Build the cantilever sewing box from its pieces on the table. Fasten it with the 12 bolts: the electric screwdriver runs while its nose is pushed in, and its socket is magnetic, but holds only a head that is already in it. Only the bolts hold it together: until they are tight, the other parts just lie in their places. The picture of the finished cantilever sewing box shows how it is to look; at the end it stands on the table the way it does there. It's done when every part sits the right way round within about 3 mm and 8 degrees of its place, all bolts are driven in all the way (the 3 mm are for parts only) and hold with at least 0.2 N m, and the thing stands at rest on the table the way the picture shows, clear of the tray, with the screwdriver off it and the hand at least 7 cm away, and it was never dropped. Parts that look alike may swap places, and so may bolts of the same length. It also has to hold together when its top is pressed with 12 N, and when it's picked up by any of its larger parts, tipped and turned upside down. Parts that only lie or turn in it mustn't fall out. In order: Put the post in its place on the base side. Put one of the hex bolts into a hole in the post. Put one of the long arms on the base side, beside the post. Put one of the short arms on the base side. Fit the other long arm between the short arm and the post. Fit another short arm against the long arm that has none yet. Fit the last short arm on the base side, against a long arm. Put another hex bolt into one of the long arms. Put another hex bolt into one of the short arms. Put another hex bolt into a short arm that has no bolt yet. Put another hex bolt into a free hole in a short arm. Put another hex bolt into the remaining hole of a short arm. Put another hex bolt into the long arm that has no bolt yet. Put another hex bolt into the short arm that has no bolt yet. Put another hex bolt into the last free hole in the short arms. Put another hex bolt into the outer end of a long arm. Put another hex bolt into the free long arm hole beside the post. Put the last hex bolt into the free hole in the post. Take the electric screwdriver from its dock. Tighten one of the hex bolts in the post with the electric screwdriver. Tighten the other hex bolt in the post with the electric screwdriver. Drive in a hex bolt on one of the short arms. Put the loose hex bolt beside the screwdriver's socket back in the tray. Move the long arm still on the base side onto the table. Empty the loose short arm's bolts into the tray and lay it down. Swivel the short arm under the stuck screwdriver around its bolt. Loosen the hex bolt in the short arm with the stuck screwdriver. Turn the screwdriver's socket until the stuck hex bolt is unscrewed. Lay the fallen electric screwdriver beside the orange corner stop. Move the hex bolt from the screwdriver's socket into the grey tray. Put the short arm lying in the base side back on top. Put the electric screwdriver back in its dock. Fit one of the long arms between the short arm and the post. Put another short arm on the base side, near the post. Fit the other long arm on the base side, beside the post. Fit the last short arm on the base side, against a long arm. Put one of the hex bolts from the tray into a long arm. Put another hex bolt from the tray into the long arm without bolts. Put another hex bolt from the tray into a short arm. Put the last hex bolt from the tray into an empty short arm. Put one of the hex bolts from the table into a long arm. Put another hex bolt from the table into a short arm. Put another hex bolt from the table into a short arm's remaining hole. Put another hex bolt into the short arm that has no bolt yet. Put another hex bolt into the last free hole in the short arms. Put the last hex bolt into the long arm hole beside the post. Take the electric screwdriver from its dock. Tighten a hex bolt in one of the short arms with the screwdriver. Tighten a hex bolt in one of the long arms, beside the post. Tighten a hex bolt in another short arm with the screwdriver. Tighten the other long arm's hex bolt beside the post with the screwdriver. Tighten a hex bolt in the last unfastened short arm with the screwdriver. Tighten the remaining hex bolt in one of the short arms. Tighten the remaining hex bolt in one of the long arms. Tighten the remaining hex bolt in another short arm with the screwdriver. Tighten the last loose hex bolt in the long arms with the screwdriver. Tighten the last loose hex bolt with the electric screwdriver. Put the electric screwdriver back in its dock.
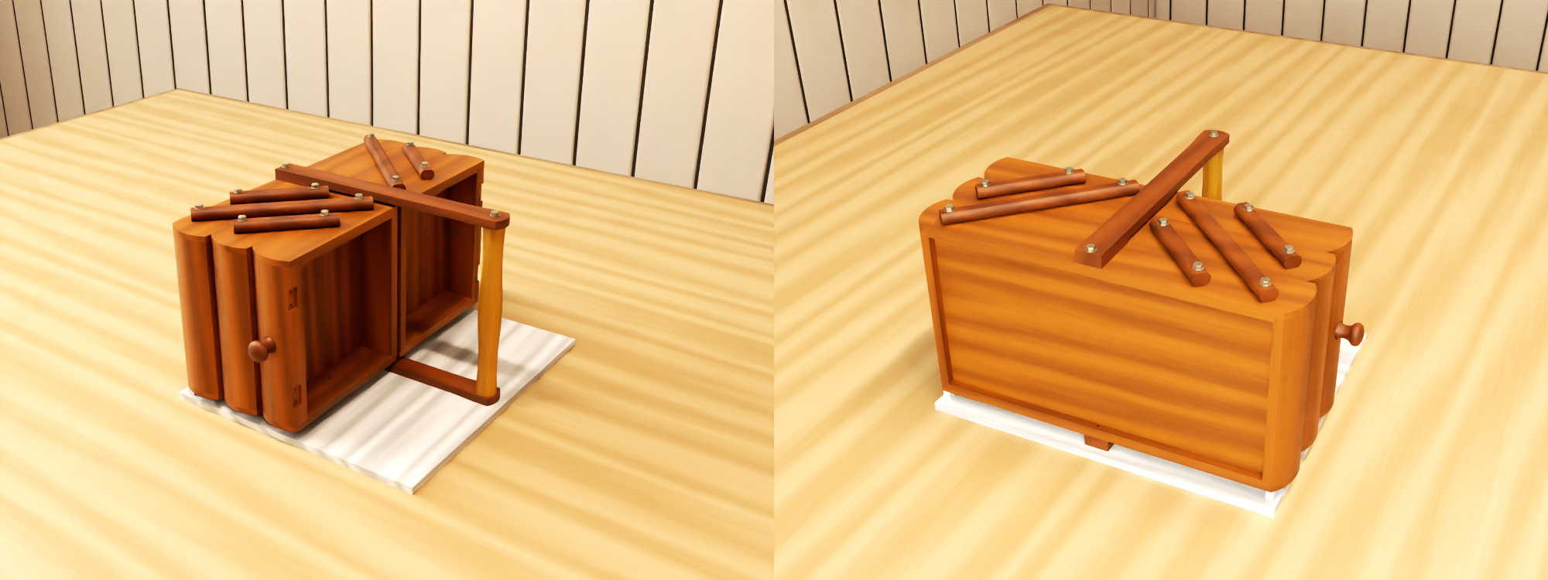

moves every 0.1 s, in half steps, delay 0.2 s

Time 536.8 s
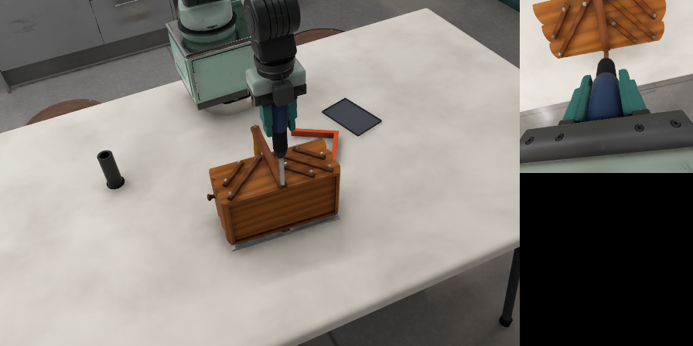C544 R497652435500600500595500531034e471569509

hold
hold
hold
R500510500
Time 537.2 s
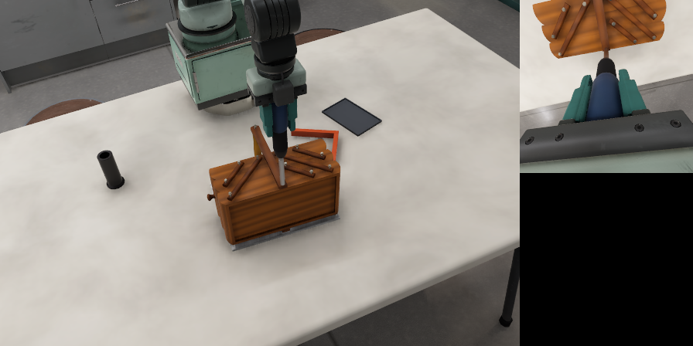C544 R497652435500600500595500531034e471569509

hold
hold
hold
hold
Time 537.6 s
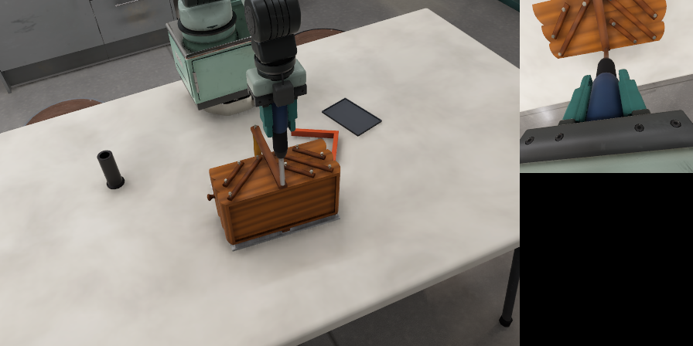C544 R497652435500600499595500531034e471569509

hold
hold
hold
hold
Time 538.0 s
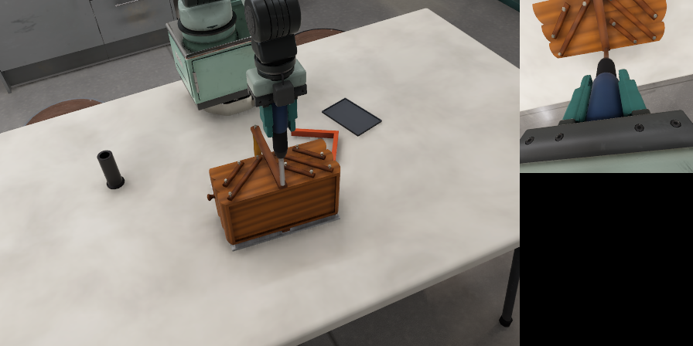C544 R497652435500600499595500532034e471569509

hold
hold
hold
hold
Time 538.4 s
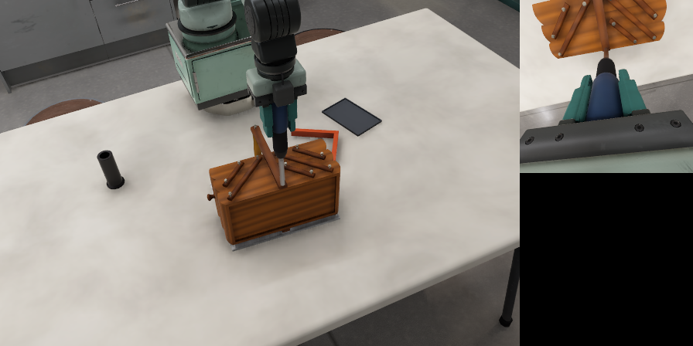C544 R497652435500600499595500531034e471569509

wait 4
Re511502503
hold
R500508500
hold
hold
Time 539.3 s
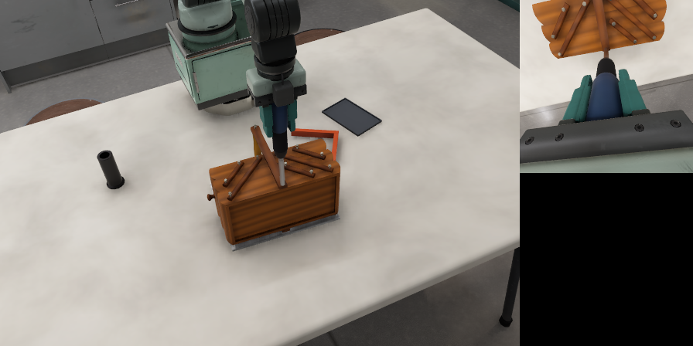C544 R497652435500600499595500531034e472569509

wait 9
R500506500
R500494500
R500480503
R495478518
R489476538
R481486564
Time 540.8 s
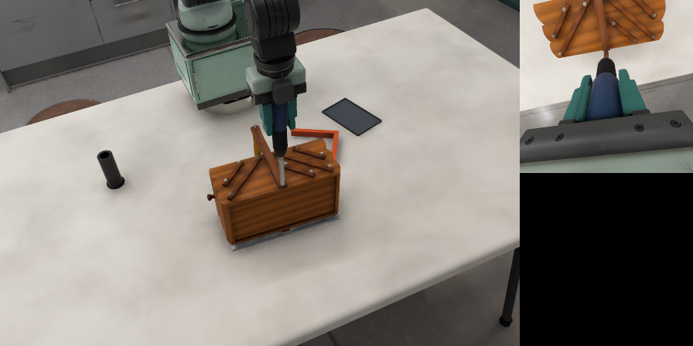C544 R497650436500600499595500531034e471567512

R474492587
R470496599
R468496601
R470494599
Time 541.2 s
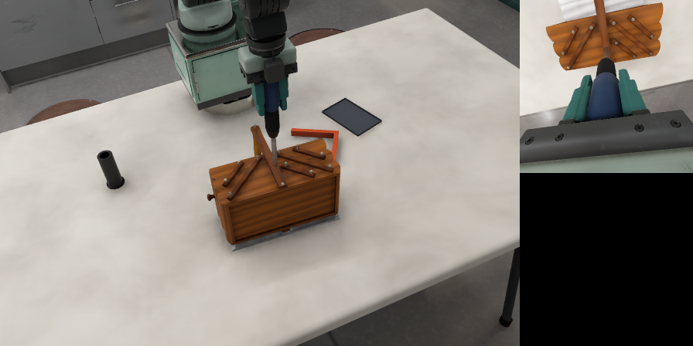C544 R492647452500600498595501531034e466556526

R471494595
R476494580
R482496563
R489504541
